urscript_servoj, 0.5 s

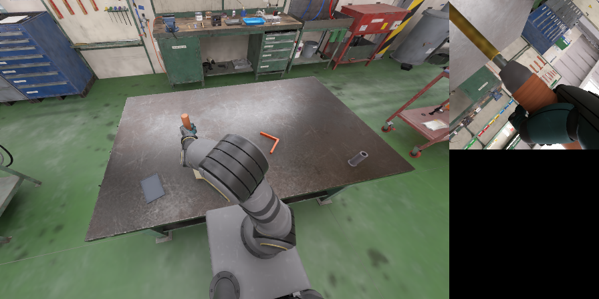R joints -67 22 -31 125 -131 51 73, 527 176 1069, 80 -60 -8, 60 80 -5, 0, tips 30 55 86, 17 30 60, 5 29 59. Torso joints 579. Base. Camera 12 145 1542, 58 -12 -80, -20 -98 0
servoj([-1.1713, 0.3813, -0.5341, 2.1876, -2.2915, 0.8916, 1.2683])
rq_move(255)
set_thumb([0.030, 0.055, 0.086])
set_index([0.017, 0.030, 0.060])
set_middle([0.005, 0.029, 0.059])
set_torso([0.579])
set_base([0.000, 0.000, 0.0000])

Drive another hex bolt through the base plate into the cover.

servoj([-1.1742, 0.3608, -0.5369, 2.1871, -2.2827, 0.8817, 1.2472])
set_thumb([0.029, 0.058, 0.083])
set_index([0.018, 0.038, 0.046])
set_middle([0.005, 0.039, 0.047])
set_base([0.000, 0.000, -0.0001])
